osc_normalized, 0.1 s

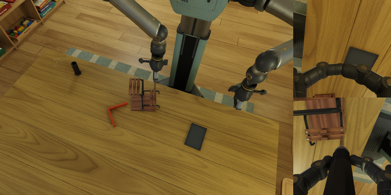R 404 -100 215, 1 -2 -100, -94 -35 -1, 21, tips 0 -22 144, 23 78 145, 0 17 145, -23 77 145. L 455 344 261, -1 0 -100, 98 19 -1, 0, tips 0 7 127, 23 -88 141, 0 -4 130, -23 -80 144. Base. Camera 1106 123 1143, -50 -20 -85, -37 93 0

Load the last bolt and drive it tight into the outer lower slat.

[0.001, -0.003, -0.007, 0.000, 0.000, 0.000, 0.90, 0.000, 0.000, 0.000, 0.000, 0.000, 0.000, 0.000, 0.000, 0.000, 0.000, 0.000, 0.000, 0.000, 0.000, 0.000, 0.000, 0.000, 0.000, 1.00, 0.000, 0.000, 0.000, 0.000, 0.000, 0.000, 0.000, 0.000, 0.000, 0.000, 0.000, 0.000, 0.000, 0.000, 0.000]
